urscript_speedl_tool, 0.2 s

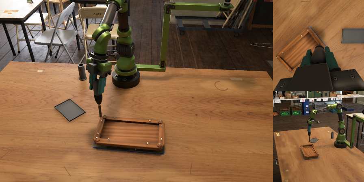R -158 589 772, -14 97 -21, -82 0 57, 36. Camera 830, 1 61 79, 100 -1 0

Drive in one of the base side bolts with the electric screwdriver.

speedl(in_tool([0.000, -0.001, 0.014, 0.00, 0.00, 0.00]), a=5)
rq_move(184)
